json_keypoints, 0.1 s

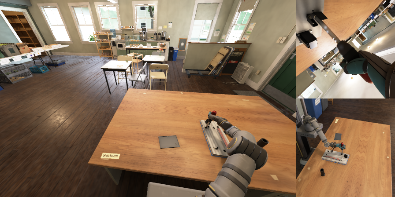R 676 -277 160, 94 -33 -6, 33 94 -9, 0, tips 30 55 85, 16 30 60, 4 29 59. Base. Camera 27 169 732, 80 11 -59, 13 -99 0
{"arm": {"points": [562.7, -236.6, 167.2, 672.2, -286.2, 160.5, 678.8, -267.4, 158.7], "thumb": [29.9, 55.0, 85.3], "index": [16.4, 29.8, 59.7], "middle": [4.1, 28.7, 59.4]}, "base": [0.0, 0.0, 0.000]}

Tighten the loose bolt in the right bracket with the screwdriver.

{"arm": {"points": [562.2, -236.7, 163.5, 671.7, -286.3, 156.2, 678.2, -267.5, 154.4], "thumb": [28.8, 61.0, 82.3], "index": [18.1, 36.8, 44.7], "middle": [3.9, 39.7, 46.4]}, "base": [0.0, 0.2, 0.000]}
